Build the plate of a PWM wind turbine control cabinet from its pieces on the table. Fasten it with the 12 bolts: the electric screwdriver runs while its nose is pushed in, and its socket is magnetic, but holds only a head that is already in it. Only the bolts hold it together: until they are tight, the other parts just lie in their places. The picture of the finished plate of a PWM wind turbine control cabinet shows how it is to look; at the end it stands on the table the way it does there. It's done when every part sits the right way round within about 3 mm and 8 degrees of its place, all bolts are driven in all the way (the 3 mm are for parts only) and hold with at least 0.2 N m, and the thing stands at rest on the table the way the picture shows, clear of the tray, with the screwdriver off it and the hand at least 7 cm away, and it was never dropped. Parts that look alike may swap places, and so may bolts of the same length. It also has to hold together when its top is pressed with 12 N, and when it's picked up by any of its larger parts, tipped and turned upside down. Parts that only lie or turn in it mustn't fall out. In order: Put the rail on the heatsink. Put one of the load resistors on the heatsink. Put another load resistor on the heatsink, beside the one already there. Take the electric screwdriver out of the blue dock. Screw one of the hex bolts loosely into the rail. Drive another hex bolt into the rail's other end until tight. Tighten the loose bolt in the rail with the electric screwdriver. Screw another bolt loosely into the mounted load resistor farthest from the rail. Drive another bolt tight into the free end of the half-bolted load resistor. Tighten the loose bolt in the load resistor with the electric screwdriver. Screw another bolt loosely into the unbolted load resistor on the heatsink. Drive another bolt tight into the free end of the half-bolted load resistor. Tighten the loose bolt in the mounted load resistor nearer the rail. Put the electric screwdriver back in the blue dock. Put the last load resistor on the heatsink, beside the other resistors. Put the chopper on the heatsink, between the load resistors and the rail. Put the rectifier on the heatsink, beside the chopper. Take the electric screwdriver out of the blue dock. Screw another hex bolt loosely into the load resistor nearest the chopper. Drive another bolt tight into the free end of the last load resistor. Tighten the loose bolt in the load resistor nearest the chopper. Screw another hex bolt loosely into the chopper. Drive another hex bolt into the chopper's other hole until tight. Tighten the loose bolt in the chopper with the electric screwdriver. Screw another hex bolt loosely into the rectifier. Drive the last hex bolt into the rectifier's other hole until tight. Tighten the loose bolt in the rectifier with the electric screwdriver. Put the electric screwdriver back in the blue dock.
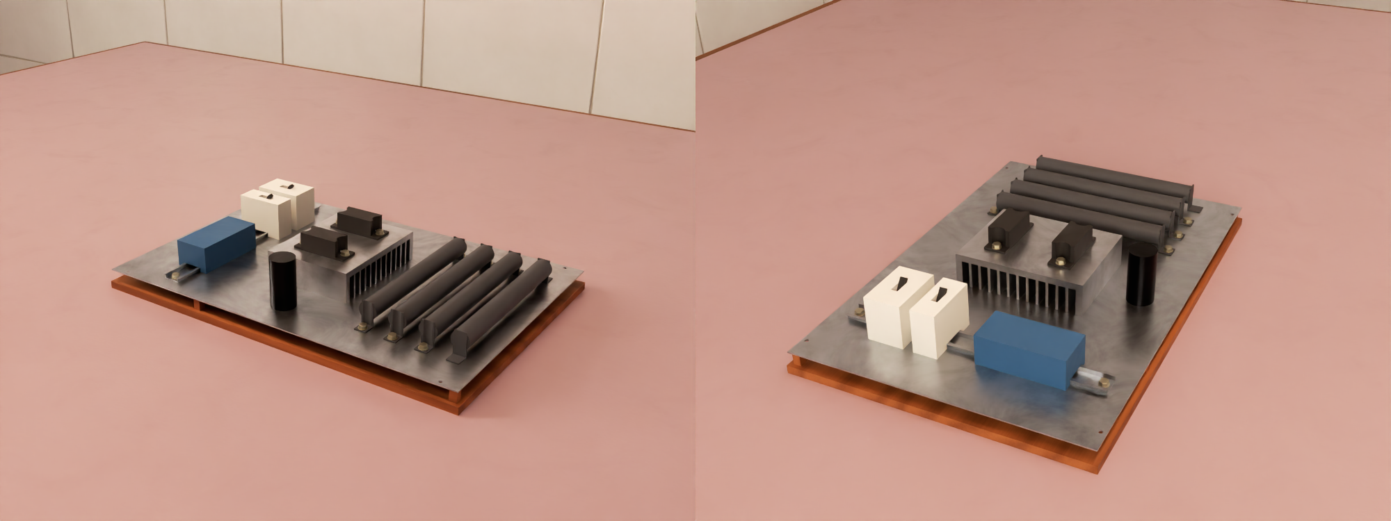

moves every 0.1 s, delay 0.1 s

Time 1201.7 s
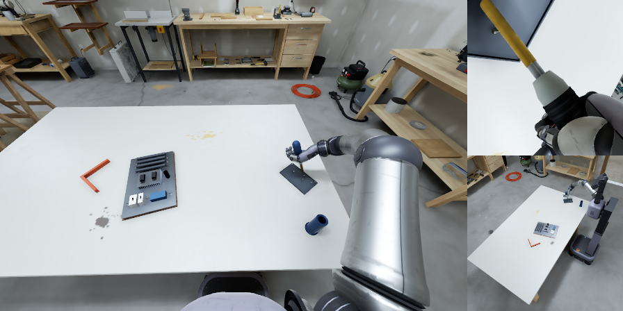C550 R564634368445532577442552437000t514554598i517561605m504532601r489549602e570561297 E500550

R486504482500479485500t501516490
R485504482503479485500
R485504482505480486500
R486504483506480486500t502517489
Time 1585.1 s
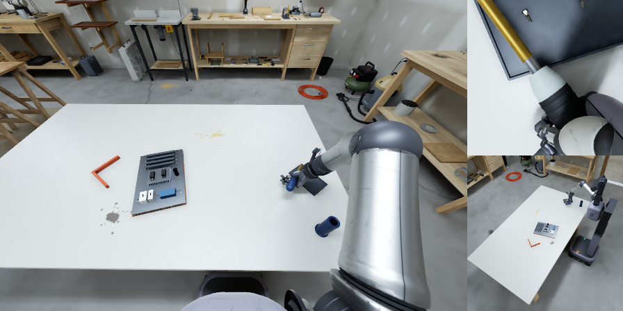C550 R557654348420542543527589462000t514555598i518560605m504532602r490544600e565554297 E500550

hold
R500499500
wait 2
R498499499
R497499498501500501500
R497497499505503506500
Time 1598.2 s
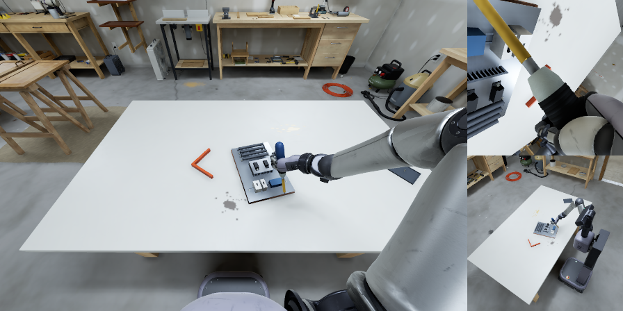C550 R542621348487540591409532473000t514555598i517560604m504532602r490544600e568530279 E500550

R462491522501486502500
R475493516501491502500
R485495509
hold
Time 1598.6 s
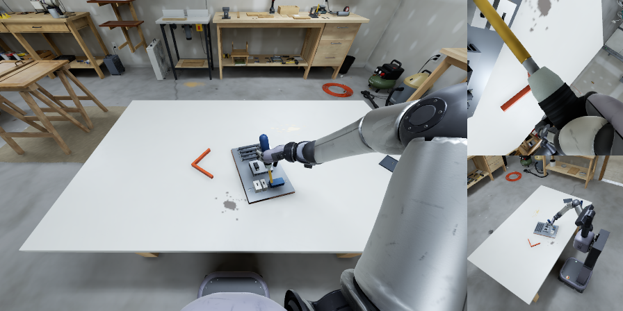C550 R529618355471538588414531459000t514555598i517560604m504532602r490544600e561532284 E500550

R497498500500499500500
hold
hold
hold
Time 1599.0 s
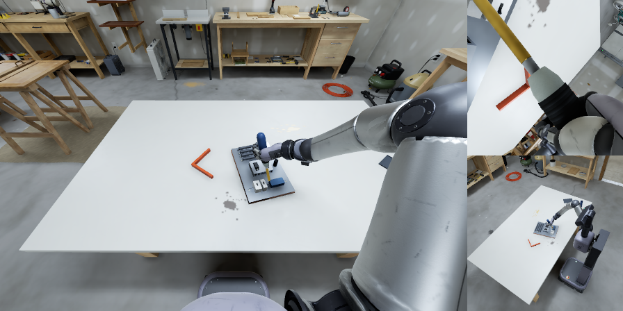C550 R527618356469537588415530457000t514555598i517560604m504532602r490544600e561532285 E500550

hold
Ri500493499
hold
hold
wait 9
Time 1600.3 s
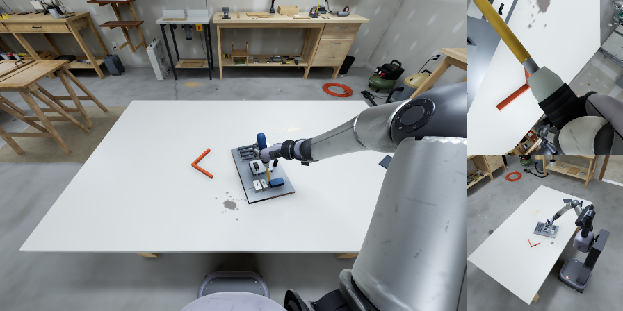C550 R528618356469537588415530457000t514555598i517560605m504532602r490544600e561532285 E500550

hold
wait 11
R498498501
R498498504501500501500
R497496512504500504500
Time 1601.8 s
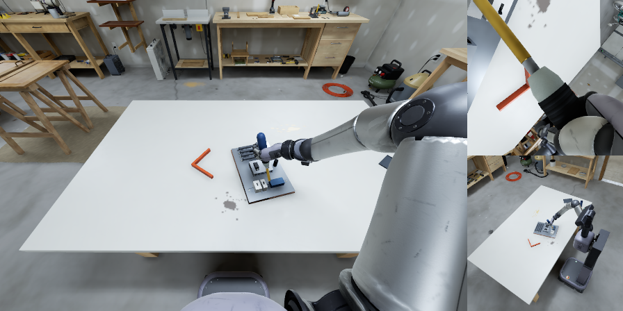C550 R528618357469537588415530457000t514555598i517560605m504532602r490544600e561532285 E500550

R496493521507500507500
R495491531509500511500
R493491537511500513500
R493492540512500514500
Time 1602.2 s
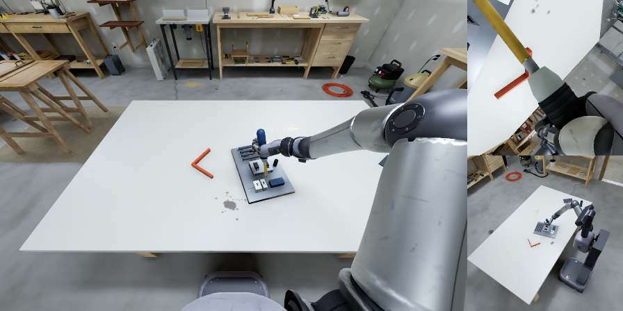C550 R526616363467530590413527459000t514555598i517560605m504532602r490544600e562536288 E500550

R492493539512500514500
R494498531510500511500
R495504521507500508500
R497507511504500505500
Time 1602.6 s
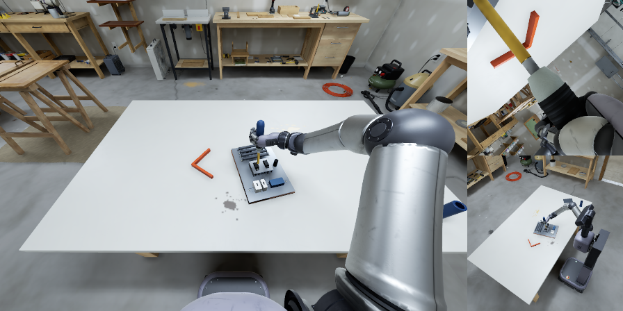C550 R524614375464513592410519462000t514555598i517560605m504532602r490544600e564547294 E500550

R498506504
hold
hold
hold
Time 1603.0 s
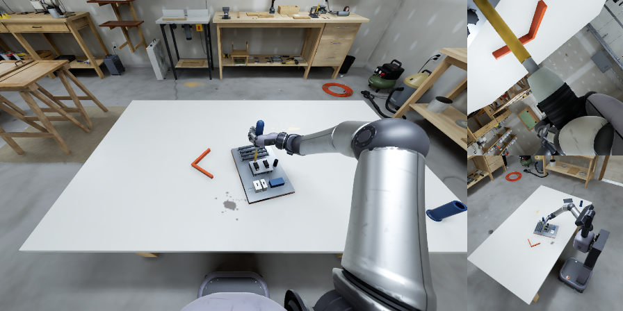C550 R524616378463508593409516462000t514555598i517560605m504532602r490544600e564552296 E500550

hold
R499499499
hold
hold
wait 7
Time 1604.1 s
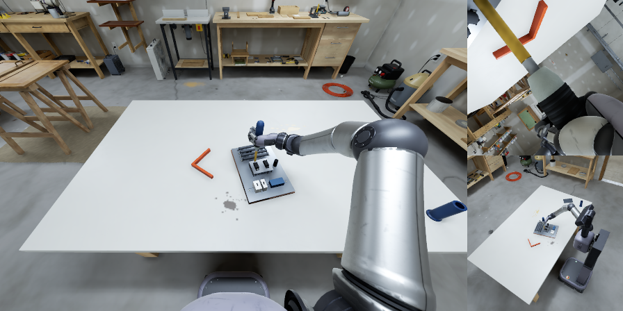C550 R524616378463508593409516462000t514555598i517560605m504532602r490544600e565552296 E500550

hold
hold
hold
hold
